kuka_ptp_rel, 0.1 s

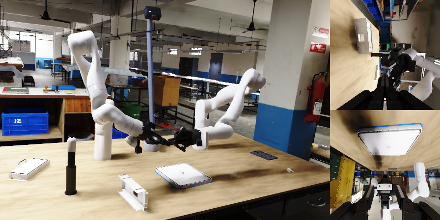R joints -35 42 -28 118 -56 58 -32, 429 -154 197, 0 91 -42, -100 0 0, 47. L joints -4 61 -35 116 -103 52 90, 429 -112 192, 1 -99 -12, 1 -12 99, 0. Camera 1456 -725 551, -86 47 -18, 47 88 8

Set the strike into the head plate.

R: PTP_REL {A1 -0.71, A2 -0.41, A3 0.39, A4 -0.44, A5 0.88, A6 1.17, A7 -0.49}
L: GRIP(0.1)
